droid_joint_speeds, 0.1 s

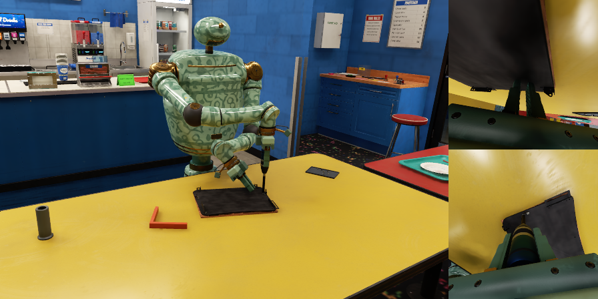R joints 73 1 -77 74 103 -115 47, 475 47 157, 0 2 -100, 87 -49 -1, 36. L joints 29 -7 -63 78 20 -128 144, 431 14 30, 52 44 -73, -65 76 0, 12. Torso joints 350. Base. Camera 1610 -864 661, -81 50 -30, 52 85 3

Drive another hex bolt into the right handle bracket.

[0.00, 0.00, 0.00, 0.00, 0.00, 0.00, 0.00, 1.00, 0.00, 0.00, 0.00, 0.00, 0.00, 0.00, 0.00, 0.89, 0.000, 0.000, 0.000, 0.00]
